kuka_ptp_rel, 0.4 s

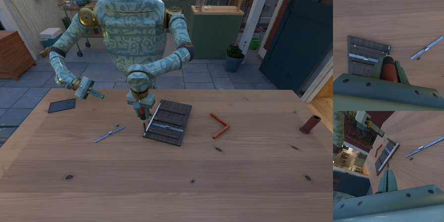R joints 20 54 -33 111 -81 49 -39, 432 -149 136, 25 90 -35, 64 -43 -64, 2. L joints 84 14 -78 64 111 -112 -111, 588 94 152, 0 0 -100, -27 -96 0, 32. Torso joints 307. Base. Camera 1119 200 690, -72 0 -69, 0 100 1

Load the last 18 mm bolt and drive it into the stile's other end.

R: PTP_REL {A1 -0.80, A2 -10.34, A3 1.07, A4 -2.81, A5 1.56, A6 -0.52, A7 -31.63}
R: GRIP(0.4)
L: GRIP(21.6)
